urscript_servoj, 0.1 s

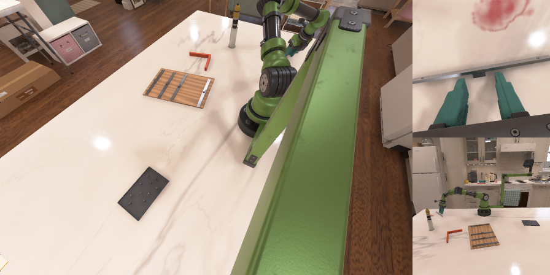R joints 57 69 -67 86 62 86 58, 2 -542 23, 25 -24 -94, -70 -71 0, 40. Camera 12 442 530, 24 -44 -87, -88 -48 0
servoj([0.9980, 1.1995, -1.1764, 1.4941, 1.0815, 1.4931, 1.0193])
rq_move(147)

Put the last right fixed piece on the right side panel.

sync()
